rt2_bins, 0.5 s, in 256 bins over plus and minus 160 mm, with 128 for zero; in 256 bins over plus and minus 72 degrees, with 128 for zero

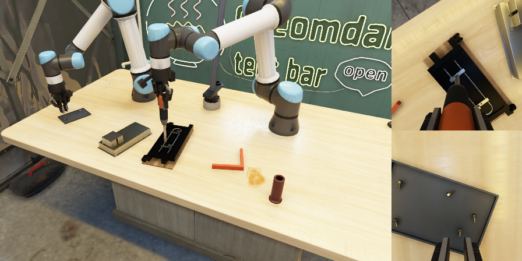R 445 -667 58, -1 4 -100, 100 -6 -2, 16. L 496 -13 260, 2 0 -100, -50 -87 -1, 35. Camera 1407 564 811, -76 -36 -54, -43 90 0

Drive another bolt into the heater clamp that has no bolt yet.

0 130 122 124 126 127 127 207 128 128 128 128 128 128 180
